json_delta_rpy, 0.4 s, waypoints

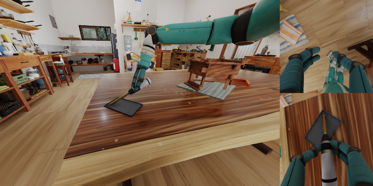R 470 -331 75, 4 40 -91, 81 -55 -21, 20, tips 0 -20 145, 12 17 147, -12 19 146. L 419 524 291, 0 0 -100, 55 -83 0, 33, tips 0 26 146, 12 -24 147, -12 -24 146. Base. Head -44 25. Camera 168 -64 232, 65 -63 -42, -70 -72 0

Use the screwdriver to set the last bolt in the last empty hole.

{"right": {"position": {"x": 1.0, "y": -9.2, "z": 9.4}, "rotation": {"roll": 0.4, "pitch": -0.1, "yaw": 0.1}, "grip": 0.04, "thumb": {"thumb_x": 0.0, "thumb_y": 25.1, "thumb_z": -12.2}, "index": {"index_x": 0.0, "index_y": -19.8, "index_z": -8.8}, "middle": {"middle_x": 0.0, "middle_y": -23.8, "middle_z": -10.8}}, "left": {"position": {"x": -0.3, "y": 0.3, "z": 0.7}, "thumb": {"thumb_x": 0.0, "thumb_y": -0.1, "thumb_z": 0.0}, "index": {"index_x": 0.0, "index_y": -0.1, "index_z": -0.1}, "middle": {"middle_x": 0.0, "middle_y": 0.1, "middle_z": 0.0}}, "base": {"forward": -0.1, "left": 0.0, "turn_left": 0.0}}
